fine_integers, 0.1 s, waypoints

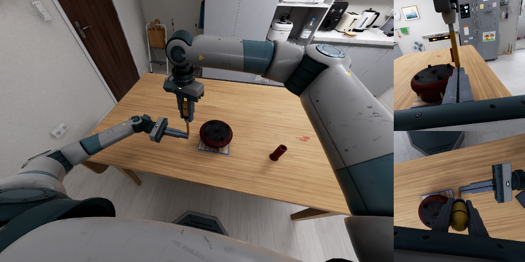R 508 138 1044, 1 0 -100, 34 94 0, 29. L 507 149 908, 0 -99 -12, -100 0 0, 2. Base. Camera 130 18 1438, 61 12 -78, 20 -98 0
50831,13796,104366,5486,30843,9,2944,50734,14885,90781,13005,-12929,11529,176,0,0,0

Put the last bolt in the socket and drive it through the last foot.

50834,13886,104202,5570,30910,141,1943,50713,14865,90951,12957,-12901,11551,0,-65,80,2
